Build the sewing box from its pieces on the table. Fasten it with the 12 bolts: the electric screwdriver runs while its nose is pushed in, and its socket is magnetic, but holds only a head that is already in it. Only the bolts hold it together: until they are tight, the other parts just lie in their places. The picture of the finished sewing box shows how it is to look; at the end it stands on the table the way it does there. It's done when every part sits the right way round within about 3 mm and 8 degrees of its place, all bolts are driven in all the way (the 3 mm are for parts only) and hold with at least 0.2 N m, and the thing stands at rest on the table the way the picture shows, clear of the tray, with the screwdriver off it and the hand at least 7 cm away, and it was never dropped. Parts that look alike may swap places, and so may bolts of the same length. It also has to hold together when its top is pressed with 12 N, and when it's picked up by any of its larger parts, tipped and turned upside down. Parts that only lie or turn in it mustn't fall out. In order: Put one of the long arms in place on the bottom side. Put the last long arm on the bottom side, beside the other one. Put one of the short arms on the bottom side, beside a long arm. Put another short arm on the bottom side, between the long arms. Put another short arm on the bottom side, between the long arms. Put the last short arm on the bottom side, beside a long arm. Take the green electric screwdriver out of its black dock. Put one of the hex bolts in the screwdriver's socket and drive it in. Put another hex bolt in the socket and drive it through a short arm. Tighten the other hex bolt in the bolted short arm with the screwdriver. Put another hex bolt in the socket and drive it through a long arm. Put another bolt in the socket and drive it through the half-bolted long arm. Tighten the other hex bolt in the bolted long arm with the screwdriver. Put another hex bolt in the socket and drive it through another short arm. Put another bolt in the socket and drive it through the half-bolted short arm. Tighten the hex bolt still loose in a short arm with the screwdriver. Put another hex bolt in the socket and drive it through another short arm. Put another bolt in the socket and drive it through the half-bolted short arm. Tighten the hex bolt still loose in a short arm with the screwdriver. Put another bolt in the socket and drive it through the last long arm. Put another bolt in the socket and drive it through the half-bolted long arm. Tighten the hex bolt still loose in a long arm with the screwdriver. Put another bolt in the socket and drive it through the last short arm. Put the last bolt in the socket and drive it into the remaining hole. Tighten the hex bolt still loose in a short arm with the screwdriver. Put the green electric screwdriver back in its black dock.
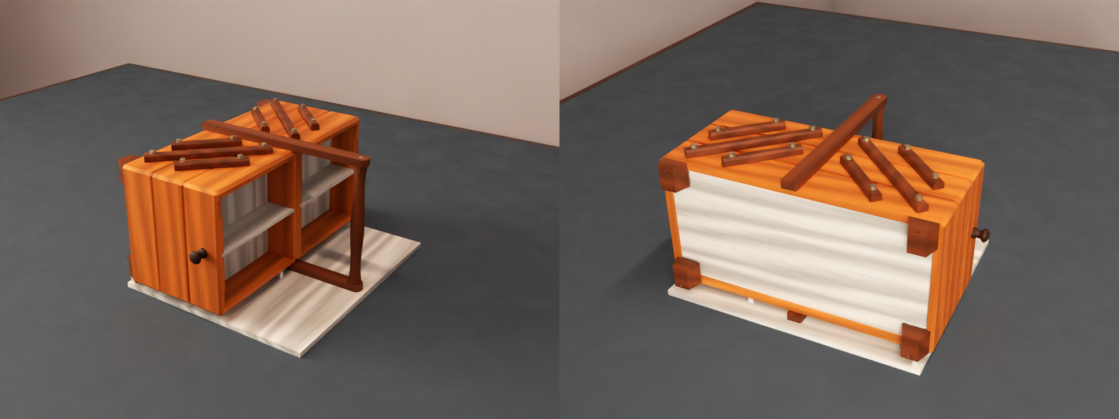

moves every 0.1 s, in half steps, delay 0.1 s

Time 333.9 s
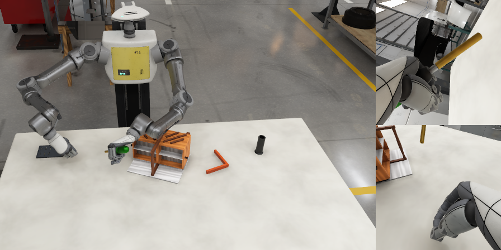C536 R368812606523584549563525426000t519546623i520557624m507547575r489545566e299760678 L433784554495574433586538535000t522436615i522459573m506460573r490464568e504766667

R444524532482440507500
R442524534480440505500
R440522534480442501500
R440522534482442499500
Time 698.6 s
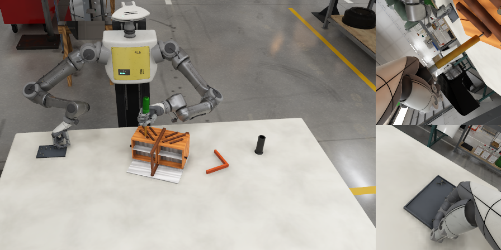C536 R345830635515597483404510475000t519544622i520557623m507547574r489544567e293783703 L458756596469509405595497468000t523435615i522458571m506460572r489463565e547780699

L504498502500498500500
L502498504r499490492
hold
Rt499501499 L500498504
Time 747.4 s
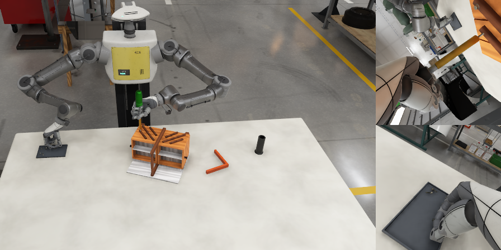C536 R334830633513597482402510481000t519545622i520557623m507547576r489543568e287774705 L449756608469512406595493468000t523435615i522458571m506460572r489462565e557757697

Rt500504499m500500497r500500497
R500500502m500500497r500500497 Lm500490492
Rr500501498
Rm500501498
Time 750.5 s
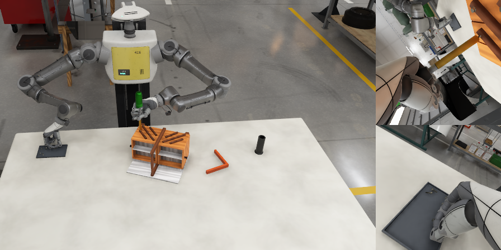C536 R334830634513597482402510481000t519545623i519557624m507547574r489544567e287774705 L449757608469513406595493468000t523435615i522458571m506460572r490462565e557758697

hold
hold
L500498504
hold
L500496504
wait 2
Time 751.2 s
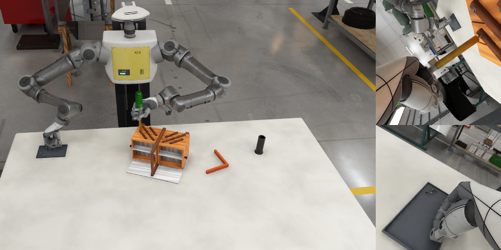C536 R334830634513597482402510481000t519545623i519557624m507547574r489544567e287774705 L449757608469513406595492468000t523435615i522458571m506460572r490462565e557758697

Lm501490492
Lr498491492
hold
hold
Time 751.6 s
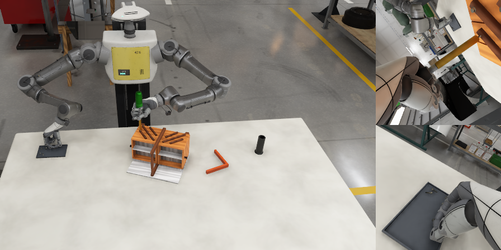C536 R334830634513597482402510481000t519545623i519557624m507547574r489544567e287774706 L449757608469513406595492468000t523435615i522458571m506460572r489462565e557758697

hold
Lm500490492
Lr499491493
hold
Li501493490
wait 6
Lr500491493
Lm499490492
hold
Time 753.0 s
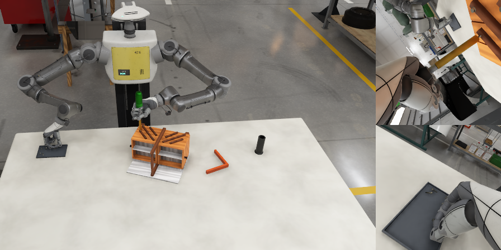C536 R334830634513597482402510481000t519545623i519557624m507547574r489544567e287774706 L449757608469513406595492468000t523435615i522458571m506460572r490462565e557758697

hold
hold
Lr499491493
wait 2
Lm500490493
hold
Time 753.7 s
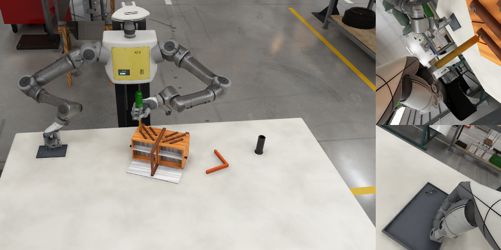C536 R334830634513597482402510481000t519545623i519557624m507547574r489544567e287774706 L449757608469513406595492468000t523435615i522458571m506460572r490462565e557758697

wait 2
Lr498491492
hold
Lm501490492
hold
Li500492490
hold
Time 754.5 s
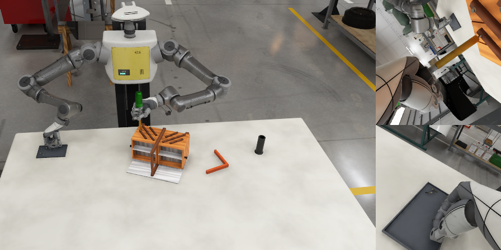C536 R334830634513597482402510481000t519545623i519557624m507547574r489544567e287774706 L449757608469513406595492468000t523435615i522458571m506460572r489462565e557758697

Lm500490492r499491493
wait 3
L502500502
L502502500
L500504500
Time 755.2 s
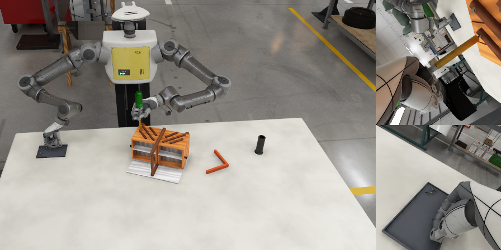C536 R334830634513597482402510481000t519545623i519557624m507547574r489544567e287774706 L449757608469513406595493468000t523435615i521458571m506460572r489462565e557758697

L500506500i501493490
L500508502r500491492
hold
L500506502
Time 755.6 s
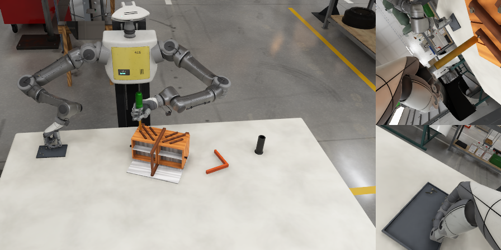C536 R334830634513597482402510481000t519545623i519557624m507547574r489544567e287774705 L449758607470514406595493468000t523435615i522458571m506460572r490462565e557758697

hold
hold
hold
Lm499490492r499491493
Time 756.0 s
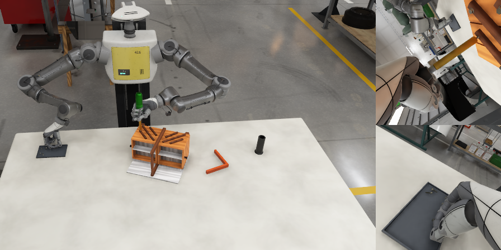C536 R334830634513597482402510481000t519545623i519557624m507547574r489544567e287774705 L449758607469514406595493468000t523435615i522458571m506460572r490462565e557758697

hold
hold
Lm500490492
hold
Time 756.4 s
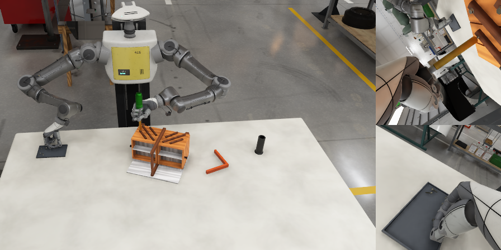C536 R334830634513597482402510481000t519545623i519557624m507547574r489544567e287774705 L449758607470514406595493468000t523435615i522458571m505460572r490462565e557758697

L500506502
hold
L502504504
hold
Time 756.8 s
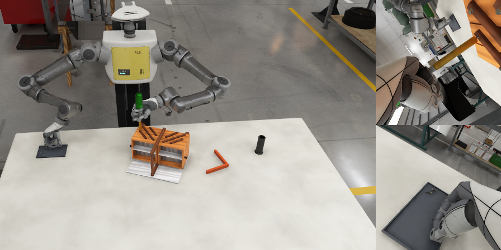C536 R333830634513597482402510481000t519545623i519557624m507547574r489544567e287774705 L449758607470514406595493468000t523435615i522458571m506460572r490462565e557759697

L500504504
hold
L500504504498500500500
Lm501490492
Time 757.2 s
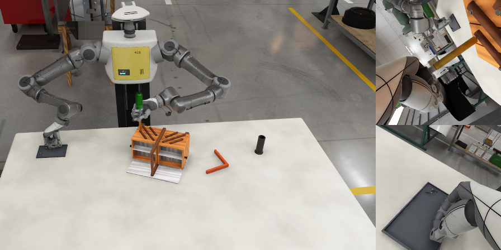C536 R334830634513597482402510481000t519545623i519557624m507547574r489544567e287774705 L449759607470514406595493469000t523435615i522458571m506460572r490462565e557759697

L498504502r498491493
hold
hold
L500504504
